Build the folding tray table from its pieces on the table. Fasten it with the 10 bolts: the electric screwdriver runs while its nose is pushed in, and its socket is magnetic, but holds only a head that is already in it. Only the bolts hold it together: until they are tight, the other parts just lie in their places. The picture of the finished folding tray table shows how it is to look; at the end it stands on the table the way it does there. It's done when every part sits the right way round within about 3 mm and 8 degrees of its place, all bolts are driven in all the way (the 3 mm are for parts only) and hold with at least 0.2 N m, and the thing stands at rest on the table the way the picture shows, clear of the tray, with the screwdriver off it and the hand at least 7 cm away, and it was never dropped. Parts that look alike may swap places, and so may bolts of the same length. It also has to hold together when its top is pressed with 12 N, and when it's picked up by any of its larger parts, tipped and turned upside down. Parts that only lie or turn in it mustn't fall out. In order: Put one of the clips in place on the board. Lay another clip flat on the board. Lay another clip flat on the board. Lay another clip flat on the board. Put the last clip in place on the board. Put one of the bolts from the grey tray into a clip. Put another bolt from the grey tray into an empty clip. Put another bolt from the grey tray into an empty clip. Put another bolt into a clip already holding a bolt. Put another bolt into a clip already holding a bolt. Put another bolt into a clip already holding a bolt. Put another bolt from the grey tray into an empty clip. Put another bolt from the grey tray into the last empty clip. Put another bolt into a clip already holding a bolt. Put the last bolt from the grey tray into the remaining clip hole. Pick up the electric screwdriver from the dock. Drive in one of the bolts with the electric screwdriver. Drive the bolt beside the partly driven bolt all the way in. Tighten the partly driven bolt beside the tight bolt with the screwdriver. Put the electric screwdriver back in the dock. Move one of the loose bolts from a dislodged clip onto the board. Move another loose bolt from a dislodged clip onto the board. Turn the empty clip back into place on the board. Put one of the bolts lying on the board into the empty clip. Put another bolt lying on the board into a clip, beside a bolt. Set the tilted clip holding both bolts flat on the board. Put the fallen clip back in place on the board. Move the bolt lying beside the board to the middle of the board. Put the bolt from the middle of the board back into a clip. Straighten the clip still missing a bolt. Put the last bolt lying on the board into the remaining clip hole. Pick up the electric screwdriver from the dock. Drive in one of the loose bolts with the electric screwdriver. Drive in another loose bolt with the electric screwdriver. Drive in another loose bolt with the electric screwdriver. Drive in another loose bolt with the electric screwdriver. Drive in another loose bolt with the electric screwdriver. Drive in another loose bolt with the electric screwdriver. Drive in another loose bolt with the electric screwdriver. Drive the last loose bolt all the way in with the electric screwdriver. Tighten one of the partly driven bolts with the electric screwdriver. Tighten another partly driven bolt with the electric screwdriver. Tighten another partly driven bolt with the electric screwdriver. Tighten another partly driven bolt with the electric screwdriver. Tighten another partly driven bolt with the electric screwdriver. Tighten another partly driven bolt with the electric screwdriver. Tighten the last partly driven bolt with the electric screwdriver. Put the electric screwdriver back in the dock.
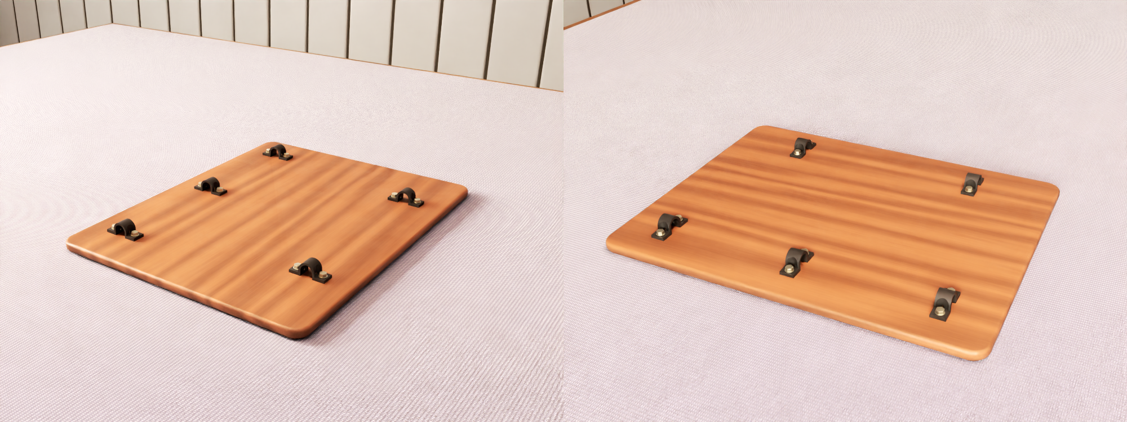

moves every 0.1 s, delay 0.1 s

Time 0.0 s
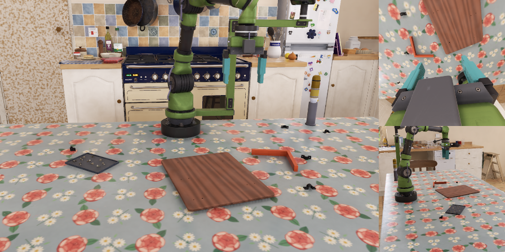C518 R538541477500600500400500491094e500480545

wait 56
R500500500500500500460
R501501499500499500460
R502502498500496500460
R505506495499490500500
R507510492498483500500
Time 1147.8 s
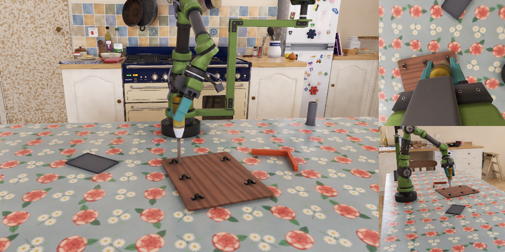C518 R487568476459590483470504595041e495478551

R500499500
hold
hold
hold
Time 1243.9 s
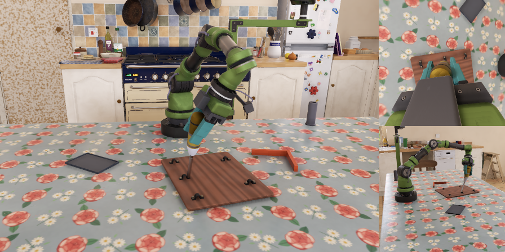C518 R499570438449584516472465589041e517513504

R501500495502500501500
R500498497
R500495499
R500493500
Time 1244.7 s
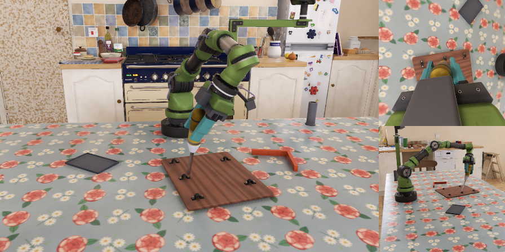C518 R499565437450586512471470591041e515508507

R497492478483500494500
R496497476483500494500
R497502481486500495500
R498502488490500496500
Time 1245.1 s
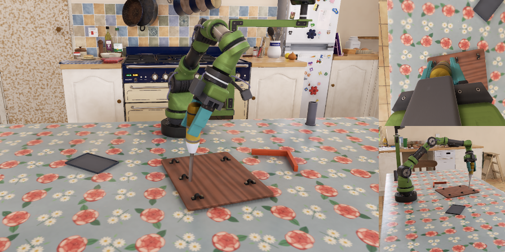C518 R497563428457590491470495595041e512503510

R499502494495500498500
hold
hold
hold
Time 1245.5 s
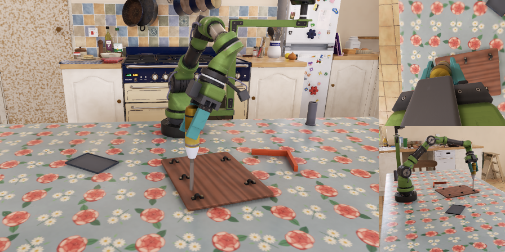C518 R497564426459590485470502595041e511502511

Re506501502
hold
hold
hold
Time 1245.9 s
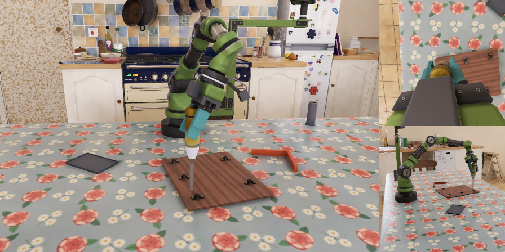C518 R497564426459590485470502595041e513503511

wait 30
R501499498
R501500494
R502502492
R502503492
R502503494
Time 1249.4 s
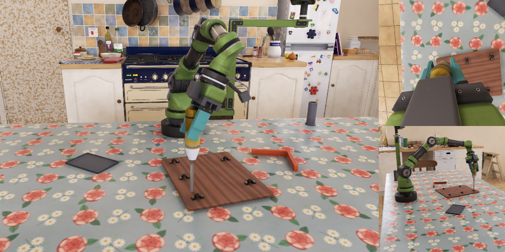C518 R498564423459590485470502595041e513506508

R501504497
R501504499
R500504500
R500503500
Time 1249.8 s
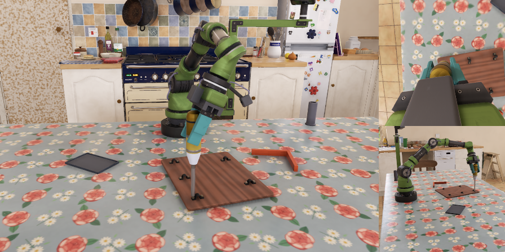C518 R498566422459590485470502595041e513507507

R500503500
R500504500
R500505500
R500505500
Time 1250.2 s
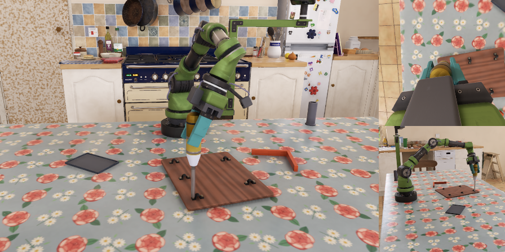C518 R498567422459590485470502595041e513507507

R500505500
R500505500
R500504500
hold
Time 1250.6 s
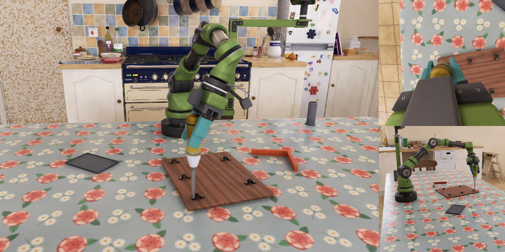C518 R498568422459590485470502595041e513507507

hold
hold
R500504500
hold
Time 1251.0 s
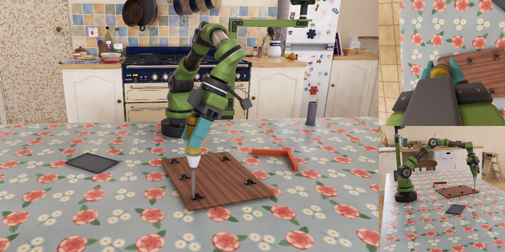C518 R498568422459590485470502595041e513507507

hold
hold
R500504500
hold
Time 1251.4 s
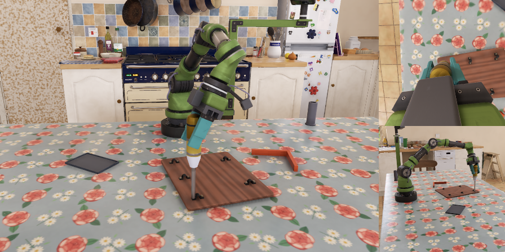C518 R498568422459590485470502595041e513507507

hold
hold
R499504500
hold
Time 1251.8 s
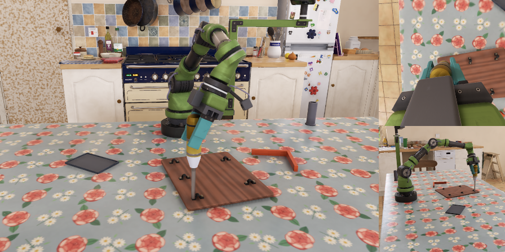C518 R498568422459590485470502595041e513507507

R499504501
hold
hold
hold
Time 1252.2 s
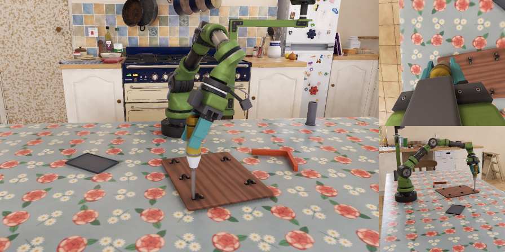C518 R498568422459590485470502595041e513507507

hold
hold
hold
hold
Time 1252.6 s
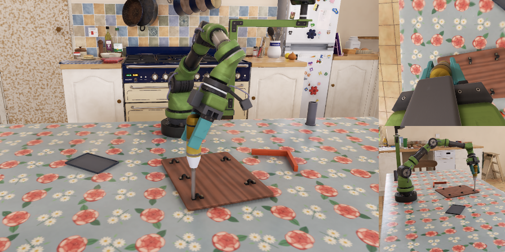C518 R498568422459590485470502595041e513507507

hold
R500502500
R500500500
R500500500
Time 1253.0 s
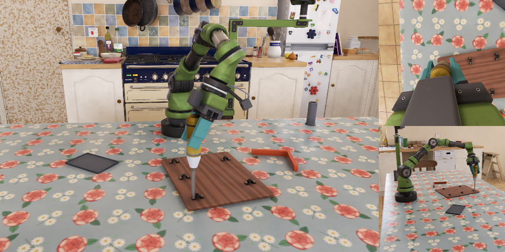C518 R498568422459590485470502595041e513507507

R499500501
R499500501
R500500500
R500500500
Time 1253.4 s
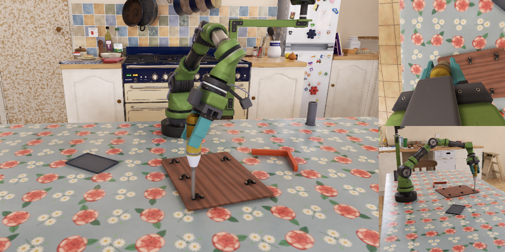C518 R498568422459590485470503595041e513507507

hold
Re507501502
hold
hold
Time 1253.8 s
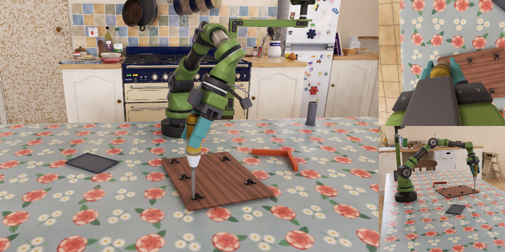C518 R498568422459590485470503595041e514507508

hold
hold
R500500501499500500500
R499500503497500500500
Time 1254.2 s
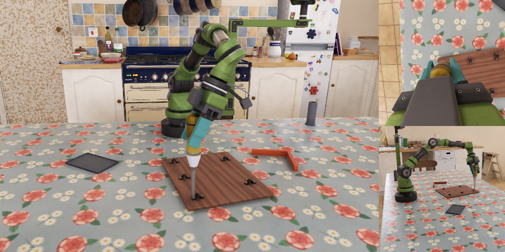C518 R498568422459590485470503595041e514507508

R498500506495500499500
R496500509493500498500
R495500511492500497500
R496501512492500497500
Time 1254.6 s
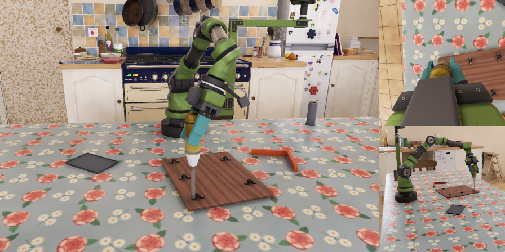C518 R497568425462589477469512595041e513499515

R496501512492500497500
R496502512492501497500
R496502512492501497500
R497502512492500498500
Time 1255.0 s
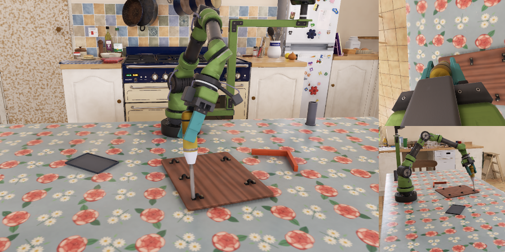C518 R495568430465587465471526592041e512492525

R496503512493500497500
R496503511493500497500
R497503510494500497500
R498502509495500498500
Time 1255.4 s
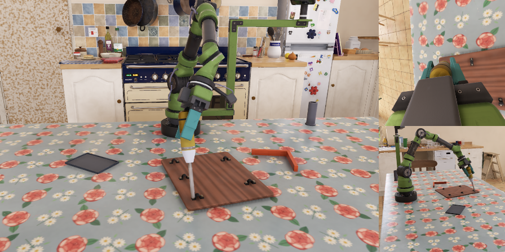C518 R494570435469583454472539588041e510487532

R498501507496500498500
hold
R500497501
R501495500
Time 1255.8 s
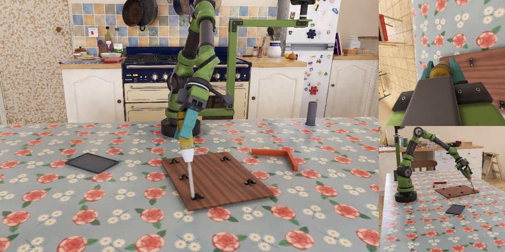C518 R493570437470581450473543586041e510486534

R501491499502500500500
R502486494505500502500
R505482489509500503500
R510483483513500505500
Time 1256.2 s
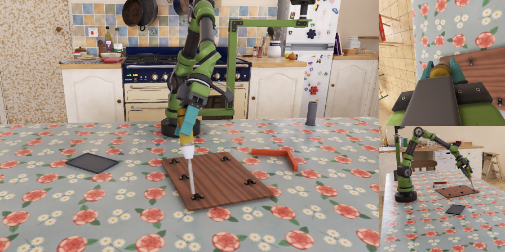C518 R493567436469583453472540588041e509486533

R512488480516500506500
R515495479517500506500
R515499480516500505500
R512502483512500504500
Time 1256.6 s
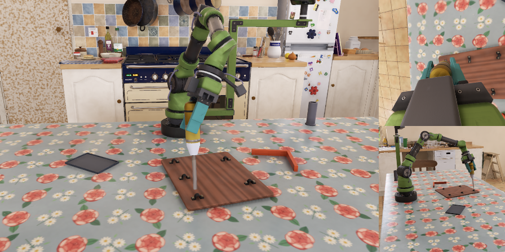C518 R498562428463589473470516594041e514495520

R507503489508499503500
R504501495
R501499498
hold
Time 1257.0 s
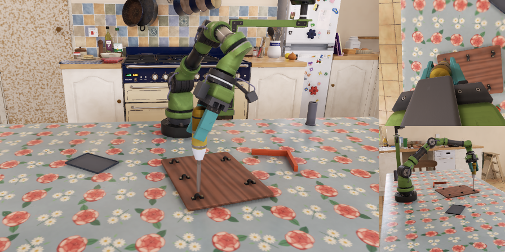C518 R501564423459590485469502595041e516506509

hold
Re506503501
hold
hold
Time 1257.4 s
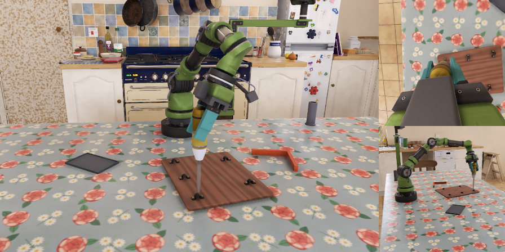C518 R501564423459590485469502595041e517507509

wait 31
R502500500
R504501501
R505501501
R504502501
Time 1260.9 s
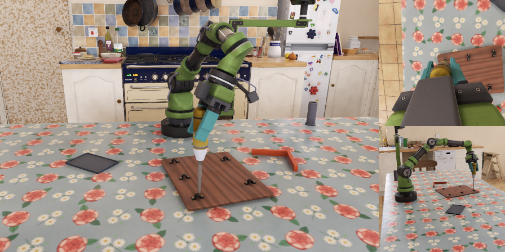C518 R502564423459590484469502595041e518507509

R503503500
R502505500
R501504500
R500503500
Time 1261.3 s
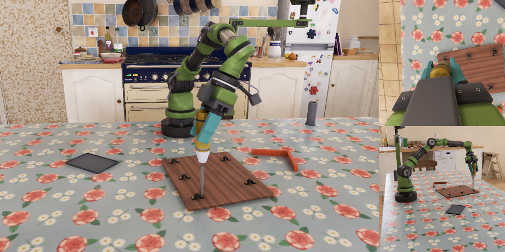C518 R504566423459590484469502595041e518508509

R500502500
R500503500
R500504500
R500504500
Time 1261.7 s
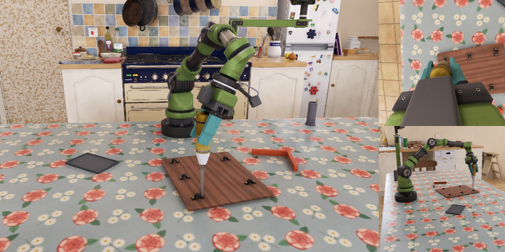C518 R504567423459590484469502595041e518508509

R500504501
R500505501
R500505500
hold
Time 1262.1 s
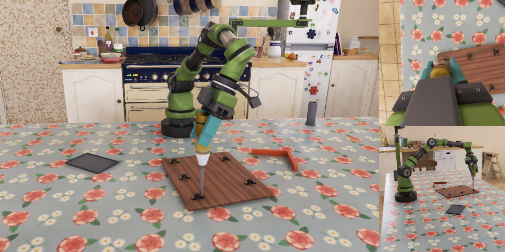C518 R503567423459590484469503595041e519508509

R500505500
hold
hold
hold
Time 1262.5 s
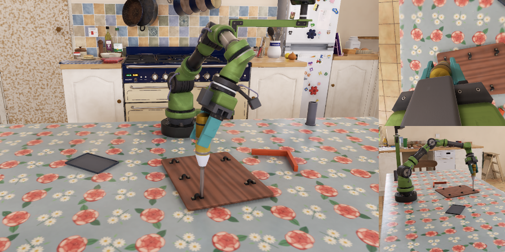C518 R503568423459590484469502595041e519508509

hold
R500504500
hold
hold
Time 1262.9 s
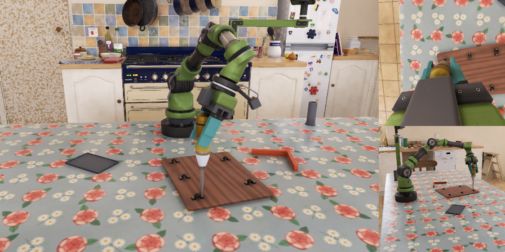C518 R503568423459590484469502595041e519508509

hold
hold
R500504500
hold
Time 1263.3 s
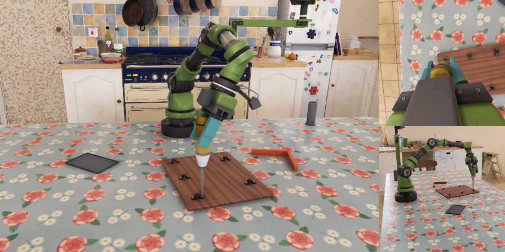C518 R503568423459590484469502595041e519508509

hold
hold
hold
hold
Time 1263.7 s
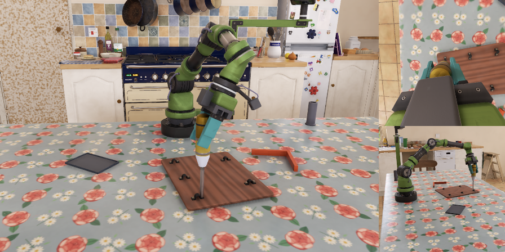C518 R503568423459590484469502595041e519508509

hold
hold
hold
hold
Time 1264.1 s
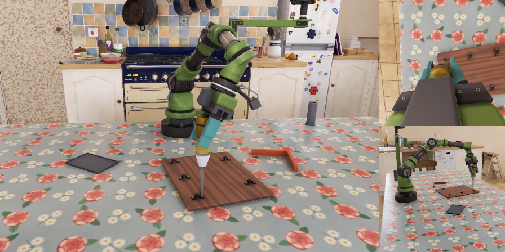C518 R503568423459590484469502595041e519508509

hold
hold
R500501500
R500500500
R500499500
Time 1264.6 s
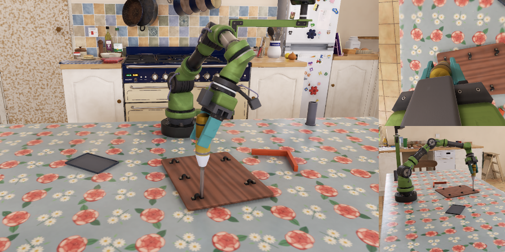C518 R503568423459590484469502595041e519508509

R500499500
hold
hold
hold
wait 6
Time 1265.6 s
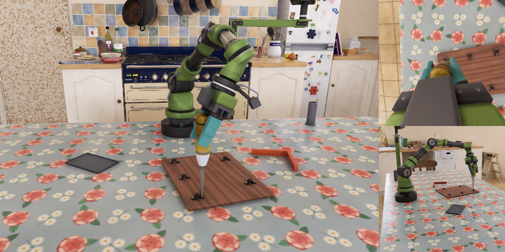C518 R503568423459590484469502595041e519508509

R500499503499501499500
R499499505496501498500
R498499508494500498500
R497500511493500497500
